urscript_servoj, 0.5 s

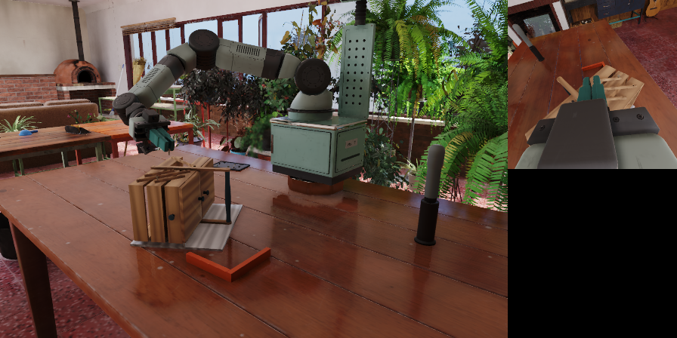R joints 52 72 45 76 25 71 -123, 538 -87 983, 8 94 -32, 100 -9 1, 6. Camera 1039 682 1165, -70 -66 -27, -68 73 -1
servoj([0.8999, 1.2637, 0.7813, 1.3197, 0.4311, 1.2454, -2.1384])
rq_move(238)

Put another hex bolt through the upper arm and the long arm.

servoj([0.8982, 1.3873, 0.7879, 1.2514, 0.4413, 1.2880, -2.1872])
rq_move(255)
